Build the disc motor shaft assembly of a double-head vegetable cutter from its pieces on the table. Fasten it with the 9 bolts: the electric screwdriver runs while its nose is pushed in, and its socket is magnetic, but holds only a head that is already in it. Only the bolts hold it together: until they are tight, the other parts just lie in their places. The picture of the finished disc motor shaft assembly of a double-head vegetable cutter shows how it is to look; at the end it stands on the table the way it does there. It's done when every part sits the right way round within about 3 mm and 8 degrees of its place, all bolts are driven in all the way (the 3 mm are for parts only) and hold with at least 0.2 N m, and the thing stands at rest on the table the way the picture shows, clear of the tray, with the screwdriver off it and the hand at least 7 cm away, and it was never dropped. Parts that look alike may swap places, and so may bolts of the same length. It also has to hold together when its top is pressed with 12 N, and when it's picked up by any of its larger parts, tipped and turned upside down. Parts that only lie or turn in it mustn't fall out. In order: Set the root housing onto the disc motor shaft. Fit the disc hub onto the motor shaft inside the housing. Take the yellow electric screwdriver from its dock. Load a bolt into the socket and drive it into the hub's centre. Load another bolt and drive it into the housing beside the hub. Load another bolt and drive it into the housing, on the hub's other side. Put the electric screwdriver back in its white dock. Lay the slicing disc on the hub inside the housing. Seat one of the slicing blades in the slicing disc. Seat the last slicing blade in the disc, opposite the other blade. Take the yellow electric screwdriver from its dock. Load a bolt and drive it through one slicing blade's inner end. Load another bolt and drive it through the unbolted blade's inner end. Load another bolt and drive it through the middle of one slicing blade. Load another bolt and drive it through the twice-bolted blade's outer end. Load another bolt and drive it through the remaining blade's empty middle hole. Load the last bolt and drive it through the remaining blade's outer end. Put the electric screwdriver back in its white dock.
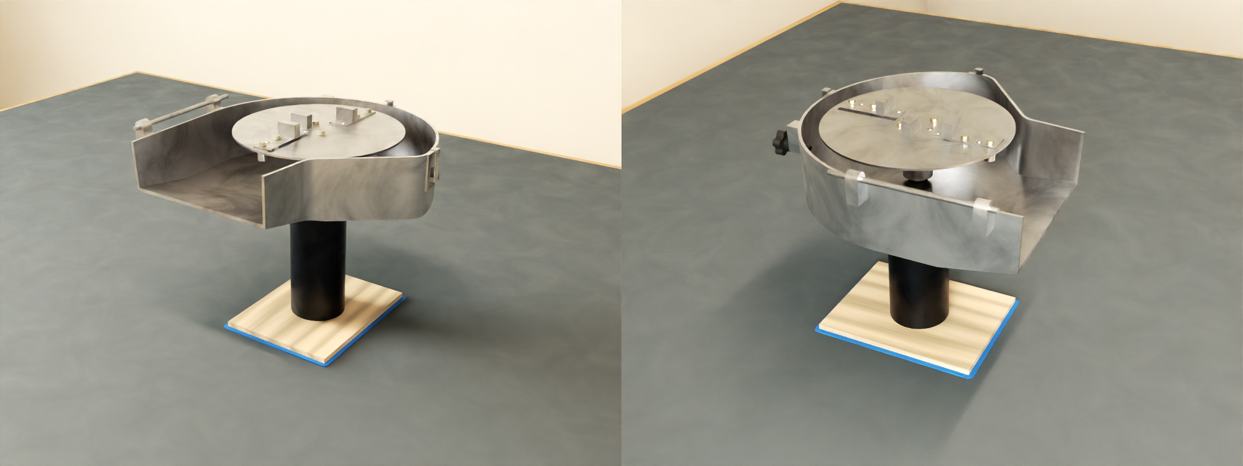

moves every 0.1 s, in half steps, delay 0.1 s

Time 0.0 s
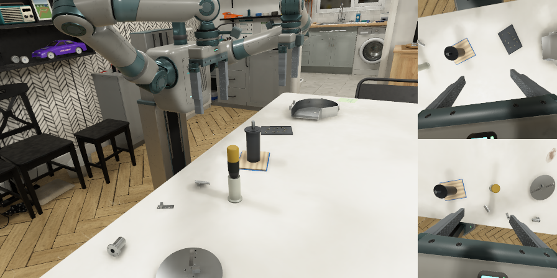C524 R501565453500600501445501417128e415493453 L575567520500600500556500583128e602528595

R500498503 L500498503
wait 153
B500499500
B499491500
B497477500
B495461500
B494450499
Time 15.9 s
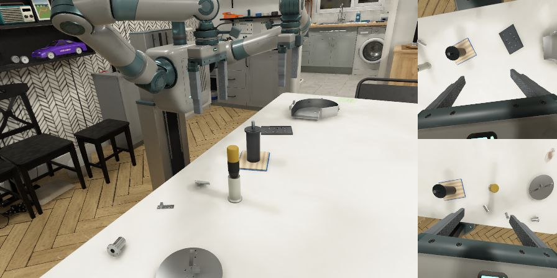C524 R500564453500600500445500417128e413493450 L575567519500600500556500583128e599528592

B493446499
B494449500
B495458500
B497473500
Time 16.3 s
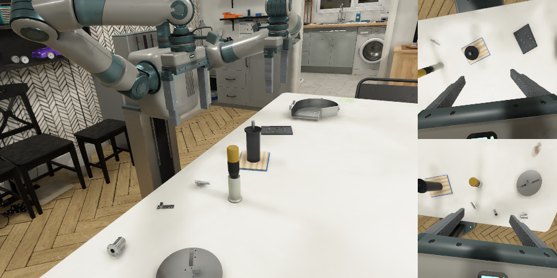C524 R483565434500600501444501417128e399493434 L558567500501600500556499583128e585528576

hold
hold
hold
hold
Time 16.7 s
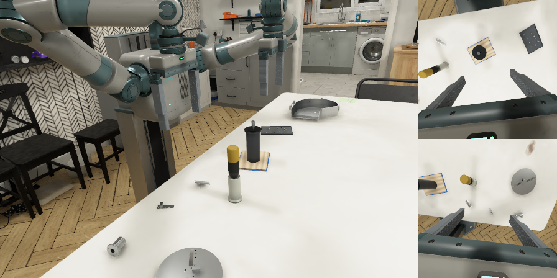C524 R480564429500600501445501417128e395492429 L555567496500600500556500583128e581528572

hold
hold
hold
hold
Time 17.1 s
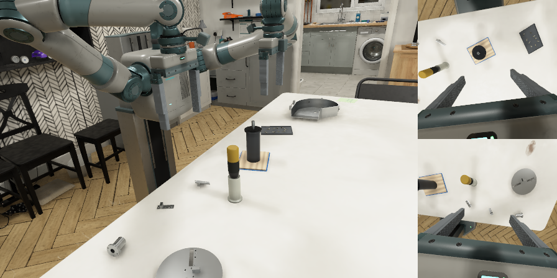C524 R479565429500600501444501417128e394493429 L554567495500600500556500583128e581528571

hold
hold
hold
hold
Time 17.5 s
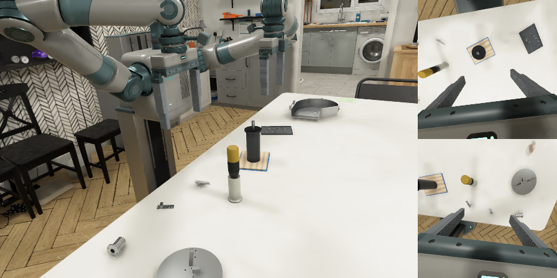C524 R480564429500600500445500417128e394493429 L555567496500600500556500583128e581528571

hold
hold
R500492503 L500492503
R500480503e504482499 L500482503
R500466503e506466498 L500466503
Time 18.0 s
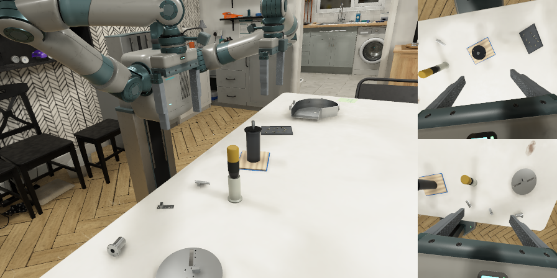C524 R480564429500600501444501417128e394493429 L555567496500600500556500583128e581528571

R498450504e506448498 L498450504e502452499
R498438504e506438498 L498438504e502440499
R498426504e506426498 L498426504e500430497
R500414503e506416498 L500416503e500420497
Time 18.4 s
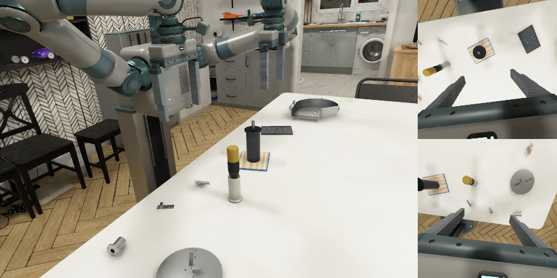C524 R480558429500600501444500417128e394486429 L554560496500600500556500583128e581521571

R500408503e506408495 L500410503e500414497
R500406503e506404492 L500408503e503410497
R500408503e505402488 L500408503e505410496
R500412503e504402483 L498412504e509414495
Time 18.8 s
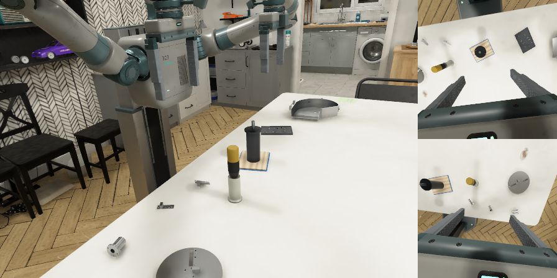C524 R480544429500600501445500417128e394474431 L555546496500600500556500583128e580508571

R500420503e503406479 L500420503e510422494
R498432504e505412475 L500432503e513432494
R498446504e504424473 L500444503e515444493
R498460504e504438471 L500460503e515458493
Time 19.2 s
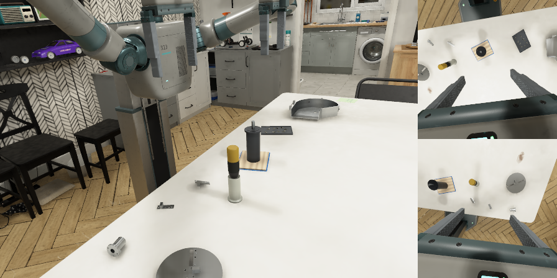C524 R480530429500600500444500417128e395462433 L555533496500600500556500583128e579495572

Re502456472 Le515476493
Re503472476 L500490503
hold
hold
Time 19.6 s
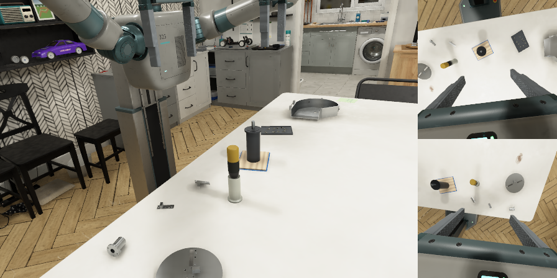C524 R480526429500600500444500417128e394455430 L555528495500600500556500583128e581489571

L498498504
hold
hold
E501503
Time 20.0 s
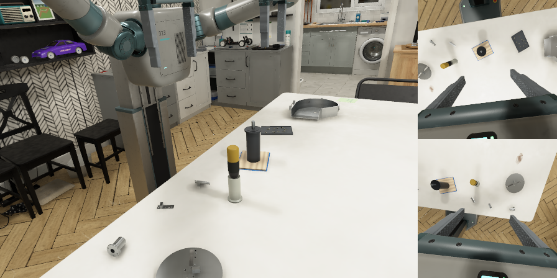C524 R480526429500600501445501417128e394454429 L555528495500600500556500583128e581489571

E504518
E509540
E512554
E510549
